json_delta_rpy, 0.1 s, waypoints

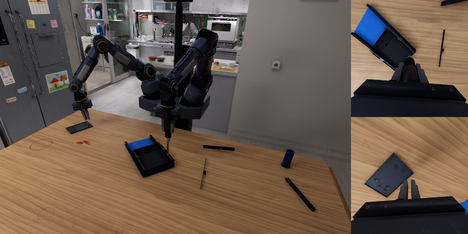R 379 -486 72, -4 15 -99, -48 86 15, 8. L 520 168 216, -1 0 -100, 1 100 0, 32. Base. Camera 1301 503 723, -83 -32 -46, -37 93 3

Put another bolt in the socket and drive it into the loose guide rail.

{"right": {"position": {"x": -5.9, "y": -39.5, "z": -27.2}, "rotation": {"roll": -8.7, "pitch": -2.1, "yaw": 12.8}, "grip": 0.08}, "left": {"position": {"x": 0.4, "y": -0.3, "z": 1.1}, "rotation": {"roll": -0.4, "pitch": -0.1, "yaw": 0.2}, "grip": 0.00}, "base": {"forward": 0.7, "left": -0.7, "turn_left": 0.0}}
